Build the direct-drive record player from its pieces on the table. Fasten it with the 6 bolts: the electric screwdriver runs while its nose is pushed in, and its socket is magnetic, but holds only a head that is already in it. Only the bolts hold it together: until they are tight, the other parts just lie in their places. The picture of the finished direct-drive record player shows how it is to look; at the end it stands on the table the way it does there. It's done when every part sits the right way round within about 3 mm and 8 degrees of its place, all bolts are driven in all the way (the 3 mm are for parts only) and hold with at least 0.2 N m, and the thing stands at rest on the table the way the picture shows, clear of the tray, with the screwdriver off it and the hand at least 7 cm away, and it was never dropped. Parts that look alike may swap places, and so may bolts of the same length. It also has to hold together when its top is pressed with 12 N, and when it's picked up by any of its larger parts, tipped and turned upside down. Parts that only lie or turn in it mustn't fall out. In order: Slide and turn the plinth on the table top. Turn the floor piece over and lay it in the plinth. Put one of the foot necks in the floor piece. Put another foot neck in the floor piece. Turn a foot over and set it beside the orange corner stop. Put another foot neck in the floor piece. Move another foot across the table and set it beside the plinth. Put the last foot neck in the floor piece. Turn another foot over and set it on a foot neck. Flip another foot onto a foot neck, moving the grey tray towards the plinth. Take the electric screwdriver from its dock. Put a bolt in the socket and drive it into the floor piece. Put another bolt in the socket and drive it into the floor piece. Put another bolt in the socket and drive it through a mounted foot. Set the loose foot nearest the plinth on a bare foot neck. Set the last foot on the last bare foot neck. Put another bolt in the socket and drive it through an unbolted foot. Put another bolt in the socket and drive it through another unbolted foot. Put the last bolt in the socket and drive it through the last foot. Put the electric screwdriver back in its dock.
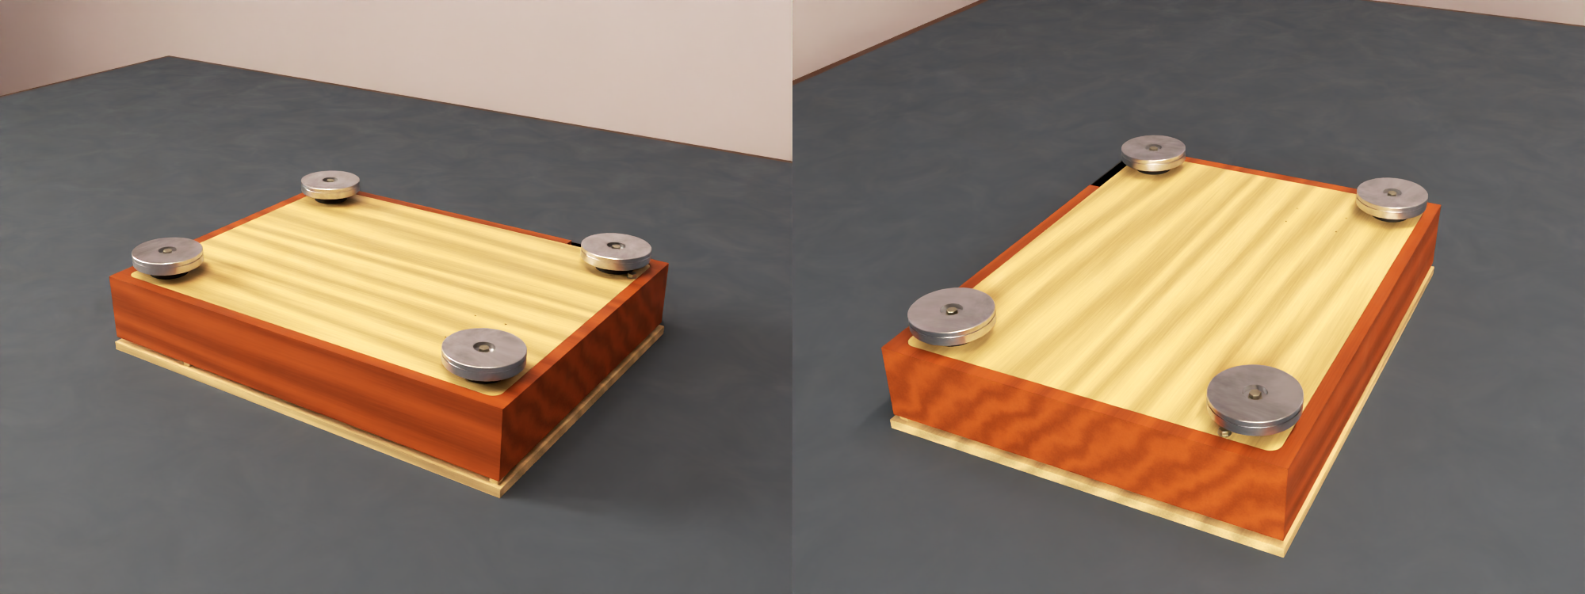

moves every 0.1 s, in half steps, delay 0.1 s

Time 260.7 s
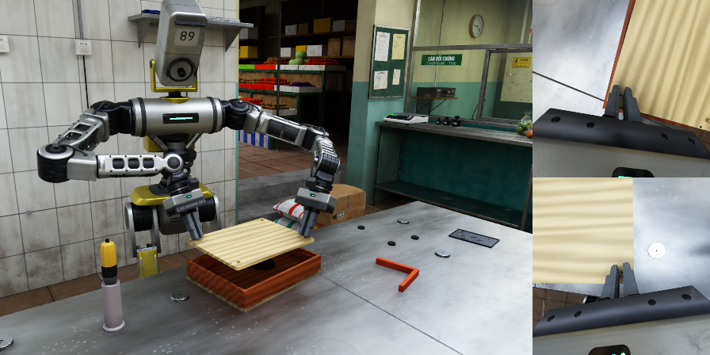C515 R458618525538589473442500418008e372564512 L533619535469588465425500566009e548564627

R509500503 L506500513
L502498503
R500498500500500500500 L500498500500500500500
hold
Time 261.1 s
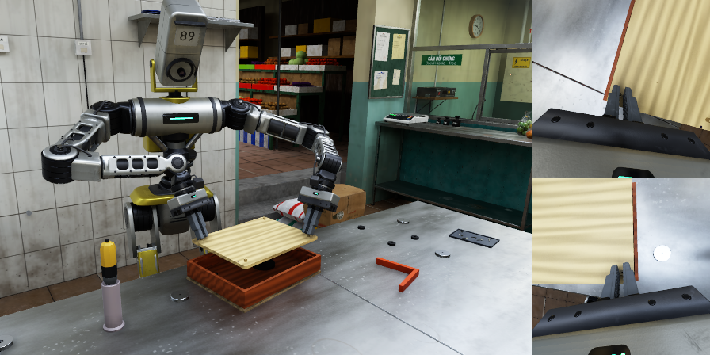C515 R460618525538589474443500418008e372564512 L534619537470588465424500565009e549563628

hold
hold
hold
L500500500
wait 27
R499510498 L498508501
R498526497501498497500 L496522501
R498538497 L494534499499498498500
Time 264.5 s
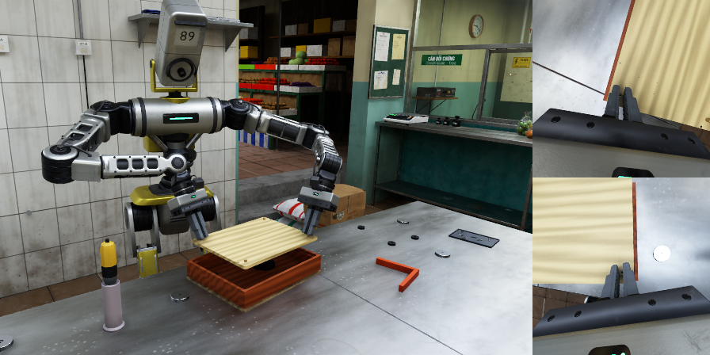C515 R460620525539588474444500417008e372565513 L534620537470588465424500565009e548564628

R499538498 L496536498
R502530499 L498530497500500500500
R501522502 L499522498
R501516502500500500500 L497518499
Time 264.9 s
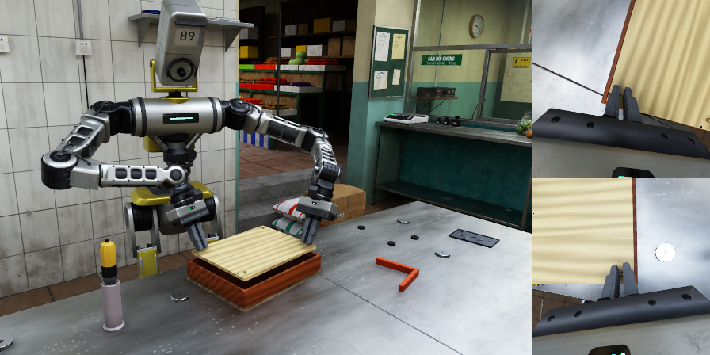C515 R460628524539588474444501417008e371569514 L534628537471589464423500564009e548567627

R500514500 L497514499
R500508500 L497508499
hold
L498500501
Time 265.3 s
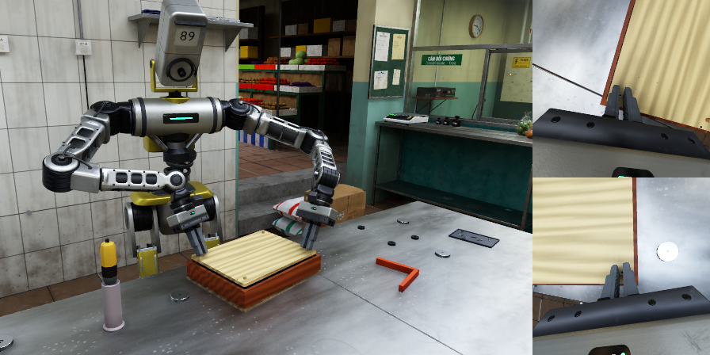C515 R459631524539588474444501417008e371570515 L534630537471589464423500564009e547568627

hold
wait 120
R500500500 L499500498
R499500498503502501500 L495502496503502501500
R496500498 L493504497504502502500
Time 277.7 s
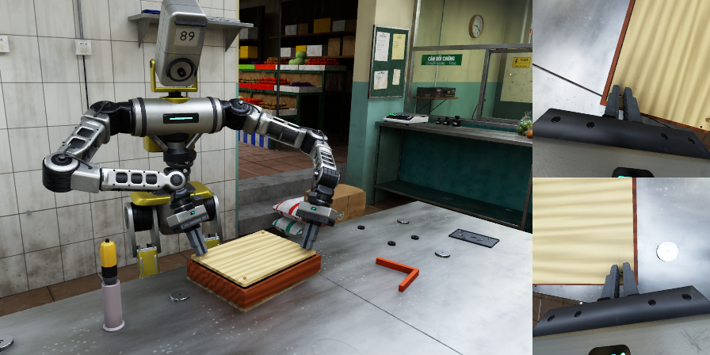C515 R459631524539588474444501417008e371570515 L533631537470589465424500564009e547568626

R496500498501500502500 L494508499502500503500
R498498501502500503500 L496510501501500504500
R500498500501500504500 L498510501501500504500
R500500500 L500510500501500504500
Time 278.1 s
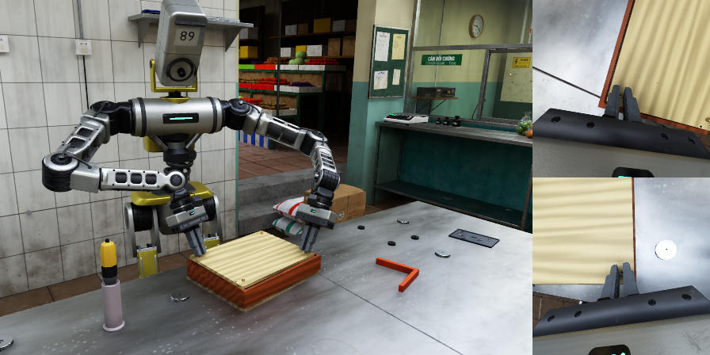C515 R459630524536590475443500418008e372569514 L533632536468589466424497565009e547569625

R500502500501500502500 L500510500
R504502502 L504506499499500503500
R508504502 L510508501
R511506502 L513508501502500499500
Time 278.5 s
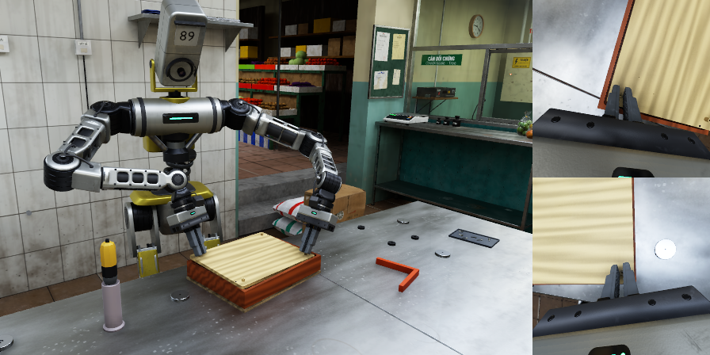C515 R459631524535590475443499418008e373569514 L533633536466588466424496565009e546570625

R511506502502500499500 L511508502
R510506501501500497500 L510508501501502497500
R508506502499500496500 L510508501499502496500
R508508502501500494500
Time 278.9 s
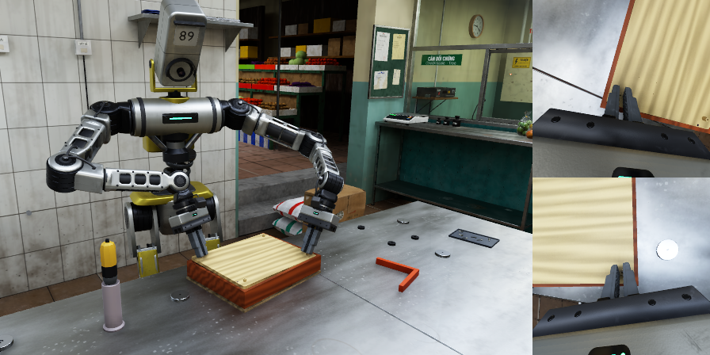C515 R460632524535590475443499418008e374571515 L534633536466588466425496566009e546570625

R508506502501500494500 L509508499499498496500
R508508502
R508510502502498496500 L508508502499498496500
hold
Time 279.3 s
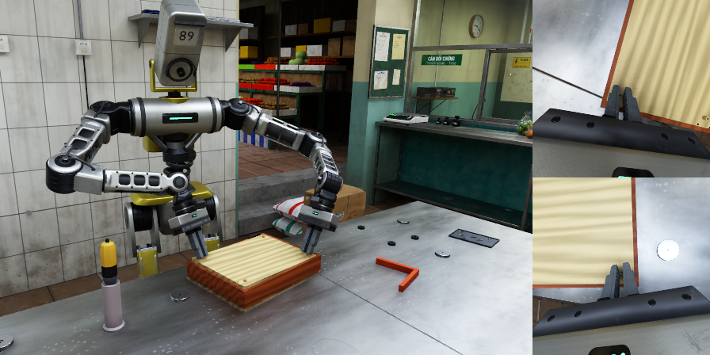C515 R460632524536589474443500418008e373571515 L534634536468588466425498566009e546569625

R509510499502498496500 L508508502501498497500
L508508502
L508508504
R509512499
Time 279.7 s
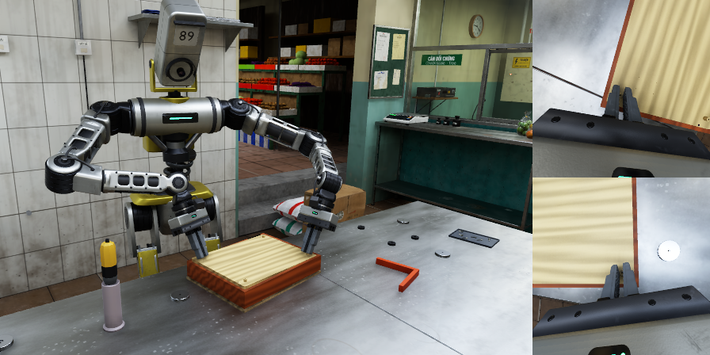C515 R460633524537589474443500418008e373571515 L534633536468588465424499565009e546569625

R509512499502498496500 L508508504503498498500
R507512500e500500500 L507510503503498498500
R506512501 L506514501
R506514501501500497500
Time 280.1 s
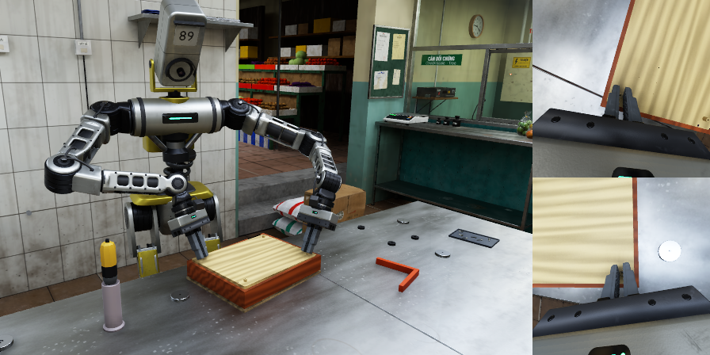C515 R460633524538589475444501417008e372571515 L534633536469588465424499565009e547569625

R504516502 L506516501502500496500
R503516501 L504518499
R501518502 L503518501
hold
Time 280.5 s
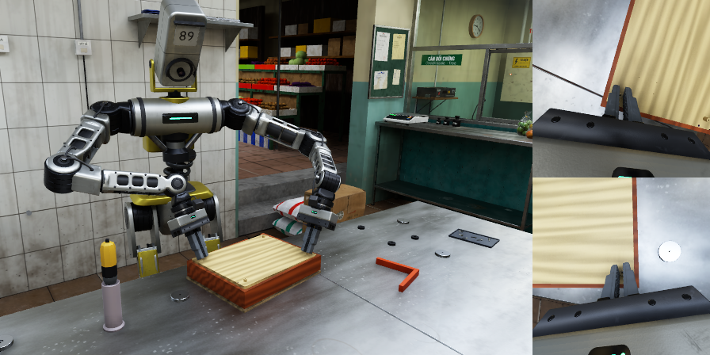C515 R460633524539588474444501417008e372571515 L534633536470589465424500565009e547569625

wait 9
R501514502 L503514501
R500508500 L502508499
R500502500 L500502500
R498496501 L500494500
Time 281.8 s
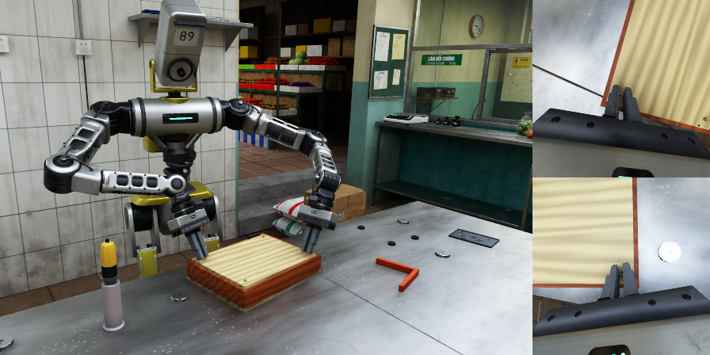C515 R460633524539588474444501417008e372571515 L534633536470589466424500565009e547569625

R498488501 L501488502
R500482500 L501482502
R500486500 L503486501
L502492499
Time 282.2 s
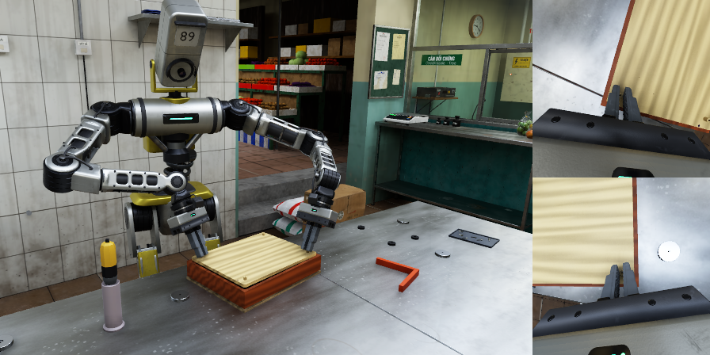C515 R460631524539589475444501417008e372570514 L534631536471589466424499565009e547568626

hold
hold
hold
R498500501502500499500
hold
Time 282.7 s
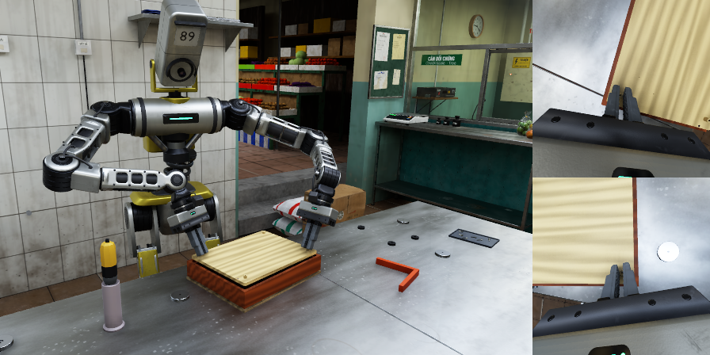C515 R460630524539589475444502417008e371570514 L534630536470589466424499565009e547568626

hold
hold
hold
L501500502
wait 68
L500500500
R497498499 L497502499
R494500499503500501500 L494504499503500501500
